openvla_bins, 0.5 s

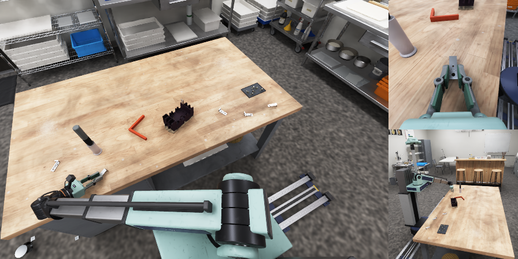R -482 235 913, 55 -35 76, 80 49 -35, 17. Base. Camera 899, 0 -58 -82

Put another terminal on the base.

148 101 126 106 116 139 0 128 128 128
